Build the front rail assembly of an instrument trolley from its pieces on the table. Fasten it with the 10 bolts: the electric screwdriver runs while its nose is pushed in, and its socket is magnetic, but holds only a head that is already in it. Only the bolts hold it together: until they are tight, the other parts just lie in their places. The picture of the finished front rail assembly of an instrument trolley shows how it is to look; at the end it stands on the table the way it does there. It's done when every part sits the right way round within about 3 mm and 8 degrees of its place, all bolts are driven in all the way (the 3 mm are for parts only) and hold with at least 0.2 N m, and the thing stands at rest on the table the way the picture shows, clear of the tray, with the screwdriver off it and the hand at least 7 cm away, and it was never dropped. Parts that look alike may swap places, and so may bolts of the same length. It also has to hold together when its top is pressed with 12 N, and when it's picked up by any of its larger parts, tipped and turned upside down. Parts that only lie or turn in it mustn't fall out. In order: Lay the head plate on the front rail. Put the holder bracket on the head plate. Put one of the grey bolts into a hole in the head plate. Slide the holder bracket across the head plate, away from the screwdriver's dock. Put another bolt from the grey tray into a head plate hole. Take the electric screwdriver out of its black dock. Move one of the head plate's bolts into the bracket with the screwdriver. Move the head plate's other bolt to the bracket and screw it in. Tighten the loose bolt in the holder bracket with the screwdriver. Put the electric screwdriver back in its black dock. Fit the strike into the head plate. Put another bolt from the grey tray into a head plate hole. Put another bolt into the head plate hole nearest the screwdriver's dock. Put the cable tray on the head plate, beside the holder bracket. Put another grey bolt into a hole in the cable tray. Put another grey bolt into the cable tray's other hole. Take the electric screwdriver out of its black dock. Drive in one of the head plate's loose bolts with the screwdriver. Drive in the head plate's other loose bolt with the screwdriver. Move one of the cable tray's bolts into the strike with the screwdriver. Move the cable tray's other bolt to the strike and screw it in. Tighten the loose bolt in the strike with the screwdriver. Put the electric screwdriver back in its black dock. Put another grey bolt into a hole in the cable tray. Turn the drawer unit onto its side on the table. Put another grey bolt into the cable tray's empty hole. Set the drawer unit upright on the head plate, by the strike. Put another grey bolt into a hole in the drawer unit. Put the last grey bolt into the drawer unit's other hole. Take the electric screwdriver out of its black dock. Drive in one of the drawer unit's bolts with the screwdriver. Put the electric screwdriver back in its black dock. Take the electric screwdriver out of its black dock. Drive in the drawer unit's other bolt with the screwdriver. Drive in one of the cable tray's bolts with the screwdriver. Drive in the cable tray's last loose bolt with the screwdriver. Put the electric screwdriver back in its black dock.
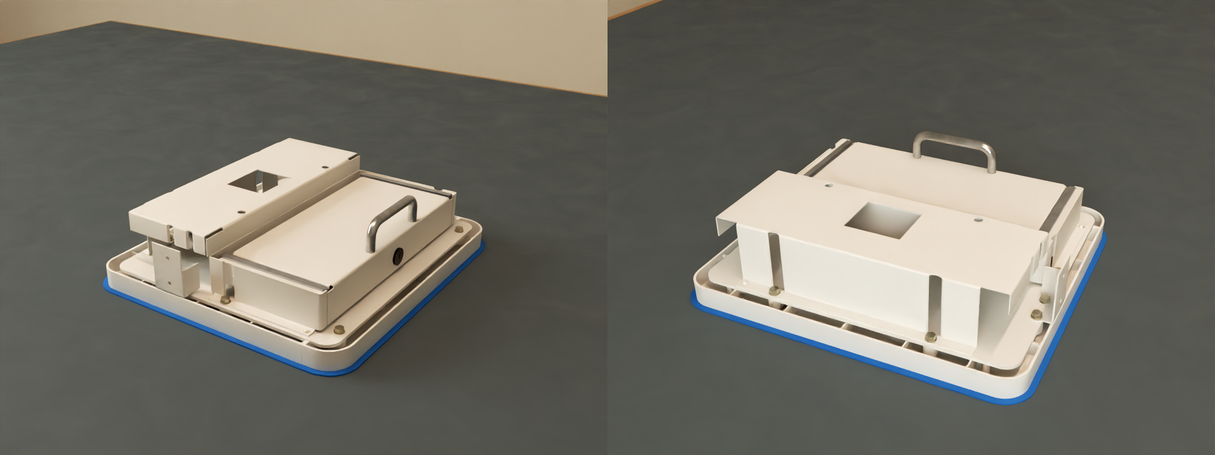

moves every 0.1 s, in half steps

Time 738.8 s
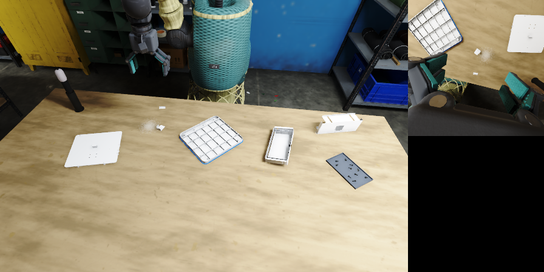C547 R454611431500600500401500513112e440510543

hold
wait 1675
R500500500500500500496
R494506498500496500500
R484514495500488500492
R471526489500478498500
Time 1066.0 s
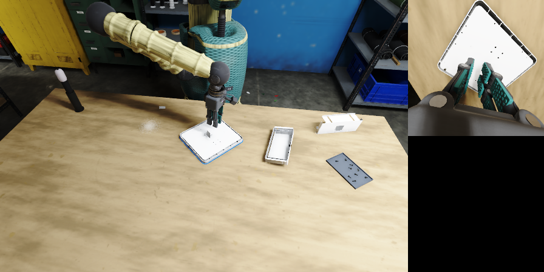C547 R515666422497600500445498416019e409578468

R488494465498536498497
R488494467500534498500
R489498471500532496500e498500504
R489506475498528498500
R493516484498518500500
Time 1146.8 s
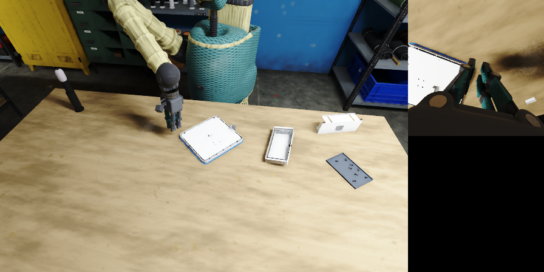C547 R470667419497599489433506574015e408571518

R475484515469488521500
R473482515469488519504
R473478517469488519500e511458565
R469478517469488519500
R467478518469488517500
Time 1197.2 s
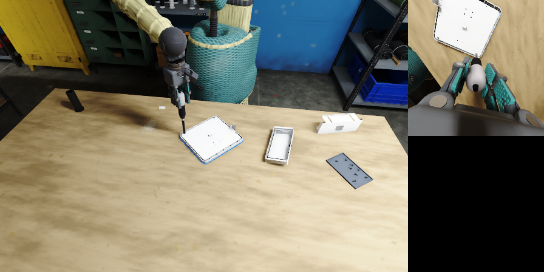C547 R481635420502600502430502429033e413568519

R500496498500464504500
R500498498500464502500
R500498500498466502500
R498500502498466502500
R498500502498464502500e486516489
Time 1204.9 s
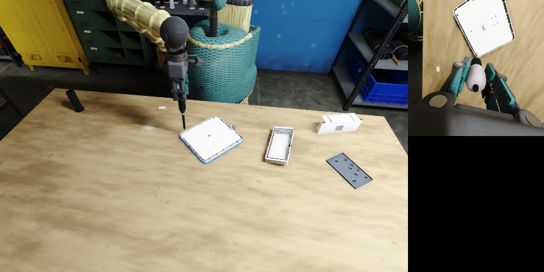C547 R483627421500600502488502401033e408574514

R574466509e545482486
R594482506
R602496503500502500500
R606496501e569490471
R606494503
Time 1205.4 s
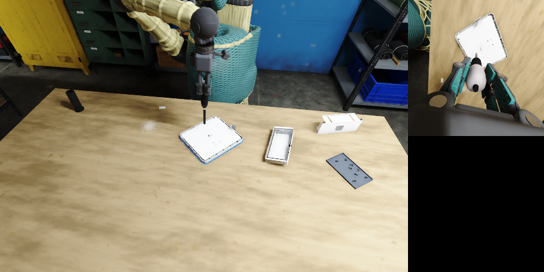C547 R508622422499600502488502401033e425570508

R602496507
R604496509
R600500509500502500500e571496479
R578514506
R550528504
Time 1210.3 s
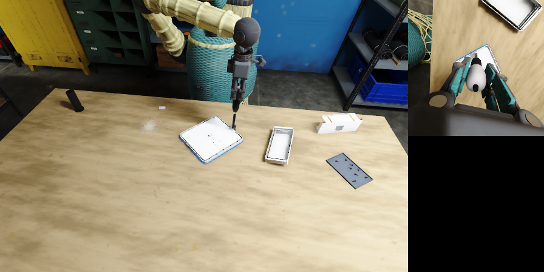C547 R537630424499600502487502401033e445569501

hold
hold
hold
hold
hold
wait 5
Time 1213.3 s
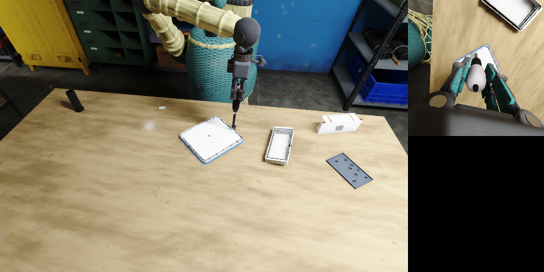C547 R537630424499600502487502401033e445569501

hold
hold
hold
hold
hold
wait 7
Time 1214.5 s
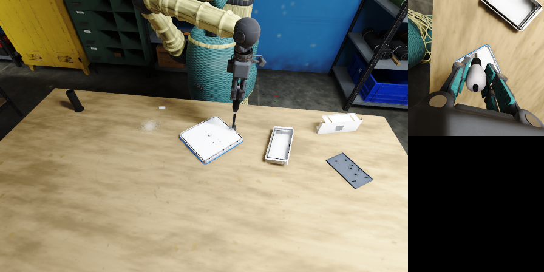C547 R537630424499600502487502401033e445569501

hold
hold
hold
hold
hold
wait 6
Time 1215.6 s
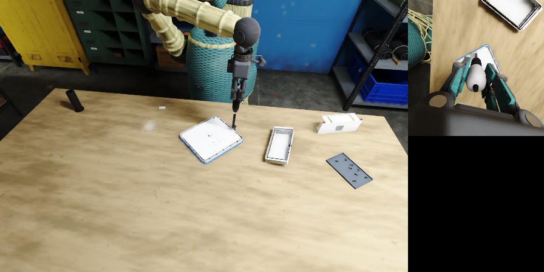C547 R537630424499600502487502401033e445569501

hold
hold
hold
R492502502
R482506503
R482512503
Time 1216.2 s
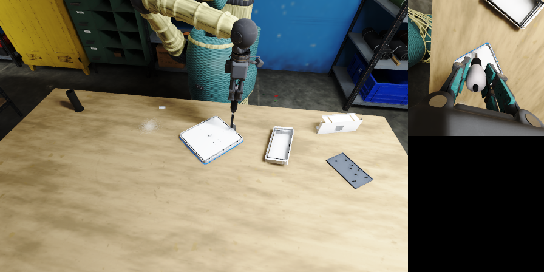C547 R535631425499600502487502401033e444569501

R492516504
R500514502e492506494
R500506500
hold
hold
hold
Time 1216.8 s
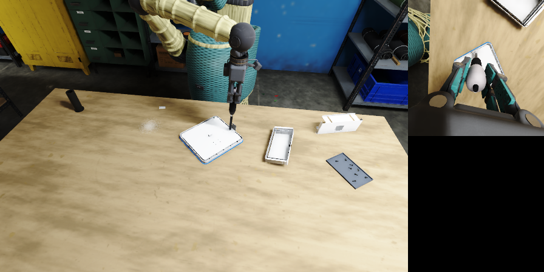C547 R534634425499600502487502401033e442570501

hold
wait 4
R500500500
hold
R500502498
hold
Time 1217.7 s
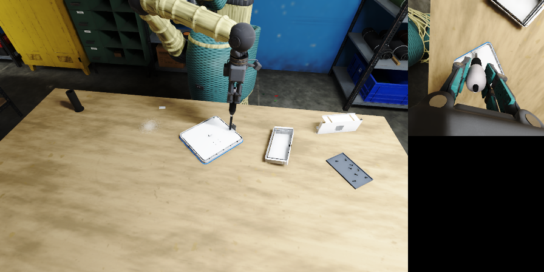C547 R534634425499600502487502401033e442570500

hold
hold
hold
hold
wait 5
R502498500
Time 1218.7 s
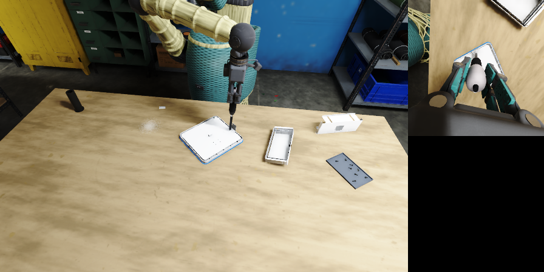C547 R534634425499600502487502401033e442570500

R502490500
R504488502
R504492506
R506500506
R508500506
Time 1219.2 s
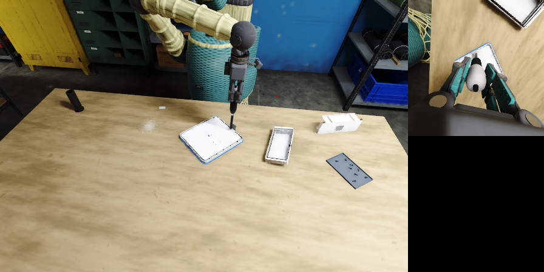C547 R535633425499600502487502401033e443569501

R506498504
R502498502
hold
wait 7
R500500502
R500502502
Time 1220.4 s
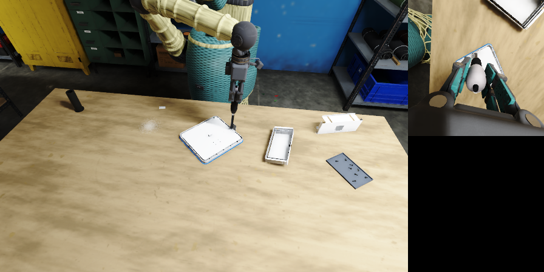C547 R536634426499600502487502401033e443569501

hold
hold
R500498500
hold
R500500500
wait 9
R500500502
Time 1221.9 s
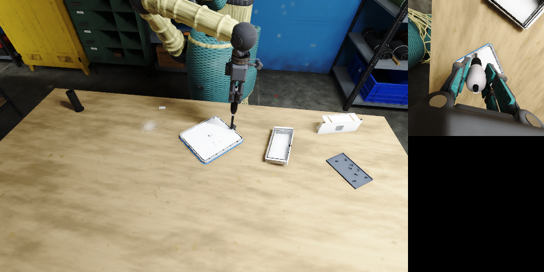C547 R536634426499600502487502401033e443569501

hold
R500500500
R500500498
R500502498
hold
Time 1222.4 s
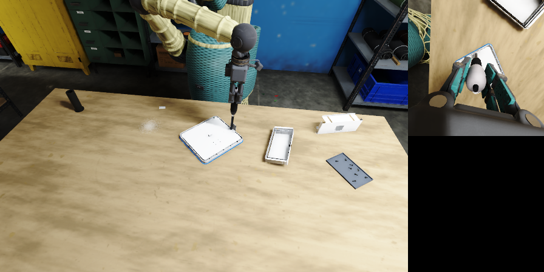C547 R536635426499600502487502401033e443570501

hold
hold
hold
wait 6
R500500502
R500500500
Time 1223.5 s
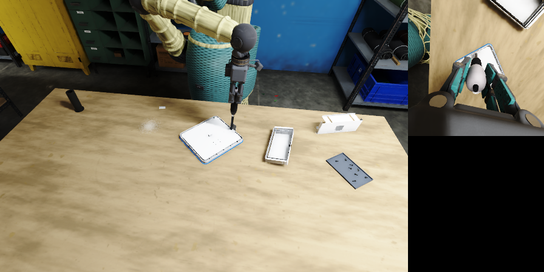C547 R536635426499600502487502401033e443570501

R500502500
R500504500
R502506500
R502508500
hold
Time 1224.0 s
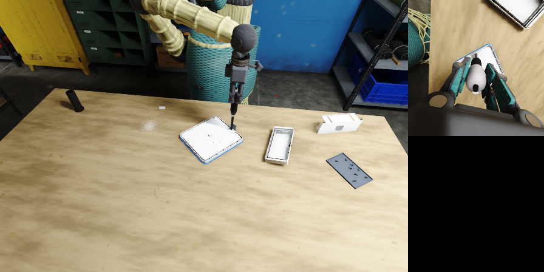C547 R536636426499600502487502401033e443570501

hold
hold
hold
hold
hold
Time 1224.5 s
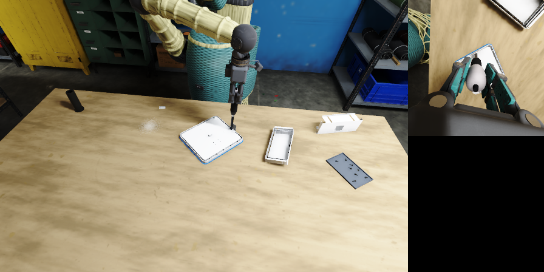C547 R536636426499600502487502401033e443570501

hold
hold
hold
hold
hold
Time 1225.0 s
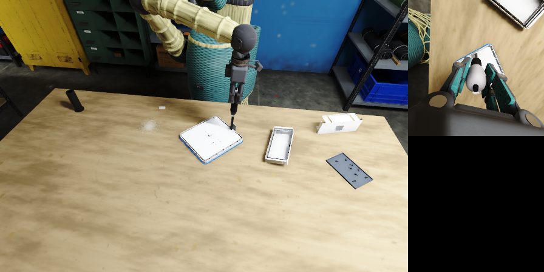C547 R536636426499600502487502401033e443570501

hold
hold
hold
hold
R500506500
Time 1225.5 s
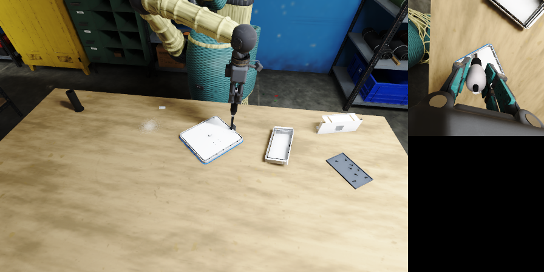C547 R536636426499600502487502401033e443570501

R500508500
hold
hold
hold
hold
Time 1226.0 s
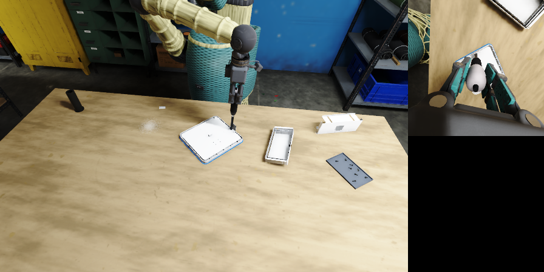C547 R536636426499600502487502401033e443570501

hold
hold
hold
hold
hold
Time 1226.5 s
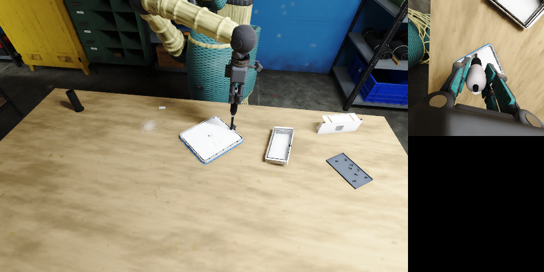C547 R536636426499600502487502401033e443570501

hold
hold
hold
hold
hold
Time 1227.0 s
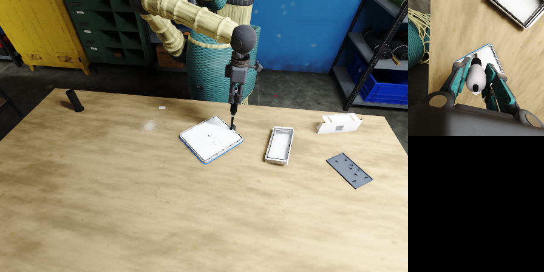C547 R536636426499600502487502401033e443570501

R502494500
R502474500
R500468500
R500476500
R500494500e496504498
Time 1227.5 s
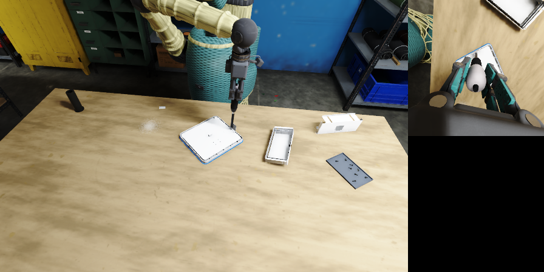C547 R536631426499600502487502401033e444568502

hold
hold
hold
hold
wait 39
R500490500
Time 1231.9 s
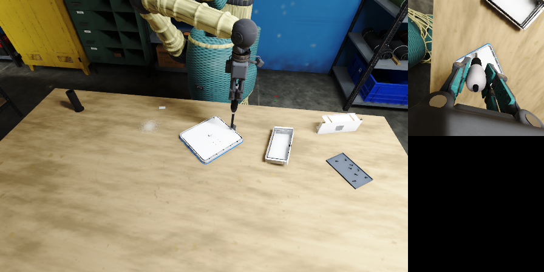C547 R536631426499600502487502401033e443569501

R500478500
R494468508
R483464523
R468470541
R451484558e440482545
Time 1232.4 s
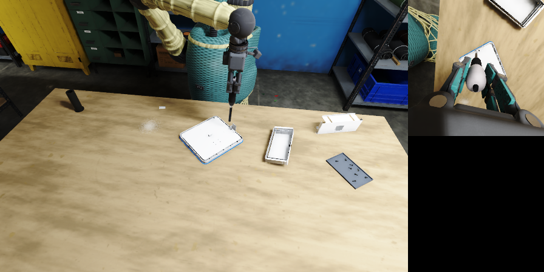C547 R532625430499600502487501401033e440566507

R445496567498500500500
R445500567
R455506558e444494539
R470518539
R485528521
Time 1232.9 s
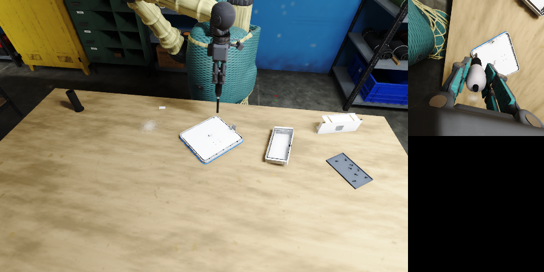C547 R519626446500600500487500401033e424563518

R496526510
R500518502
hold
hold
hold
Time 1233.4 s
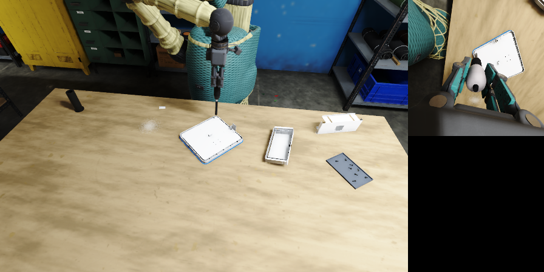C547 R519631447499600501487501401033e423563518

hold
hold
R500498500
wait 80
R500502500
R502512502
R504520502
R504522502
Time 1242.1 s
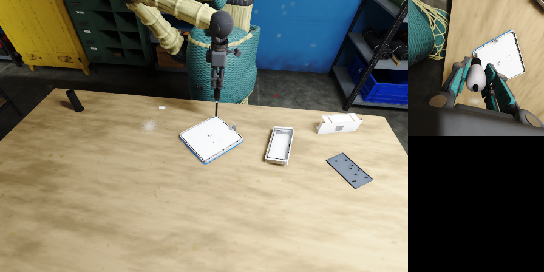C547 R519633447499600501487501401033e423564518

R502518502
R500510500
R500504500
hold
hold
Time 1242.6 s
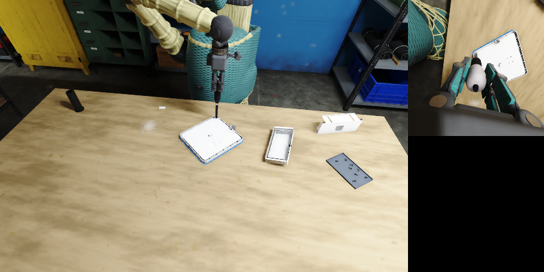C547 R519636447499600501487501401033e423564517

hold
hold
hold
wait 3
R500496500
R500490500
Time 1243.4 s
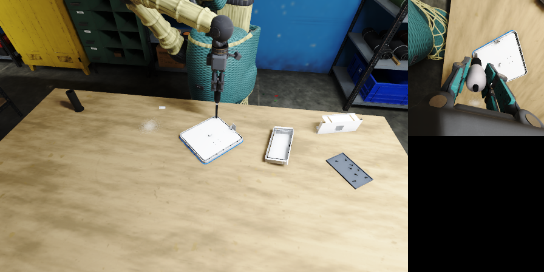C547 R519636447499600501487501401033e423564517

R502486500e498502498
R502486500
R498490498
R494494500
R492500500
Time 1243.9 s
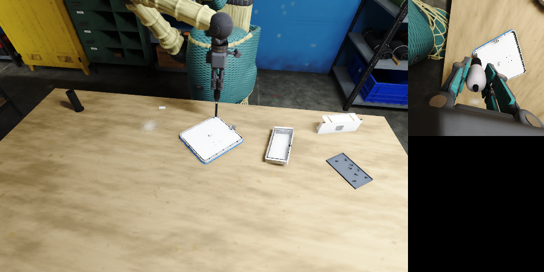C547 R518634447499600501487501401033e422564517

R490502498
R492500496
R494498498
hold
hold
R500498500
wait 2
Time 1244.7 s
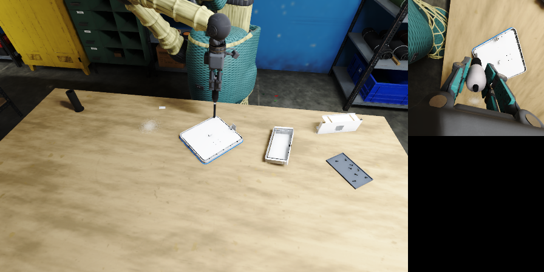C547 R517634447499600501487501401033e421565518

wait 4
R498500500
hold
R500500502
hold
R500498502
